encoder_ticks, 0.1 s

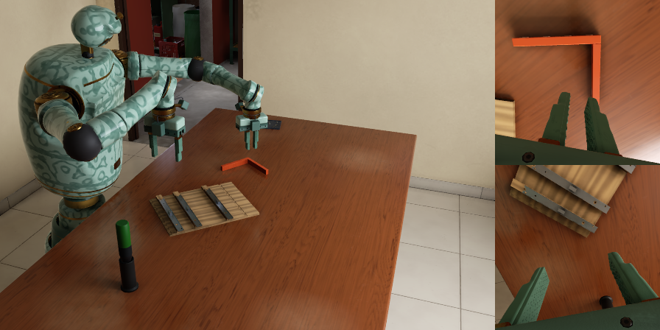R joints 106 57 -78 123 148 -129 38, 416 -240 261, 0 0 -100, 97 -25 0, 70. L joints 94 28 -90 68 118 -102 11, 614 196 106, 0 0 -100, 88 48 0, 19. Torso joints 260. Base. Camera 844 -1601 937, -12 88 -45, 99 14 1
3256,2695,1166,3444,3726,584,2481,70,3121,2363,1021,2822,3388,886,2170,19,260,0,0,2048

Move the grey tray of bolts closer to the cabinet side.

3255,2696,1166,3444,3726,585,2480,70,3121,2362,1020,2821,3388,885,2171,19,260,12,57,2039
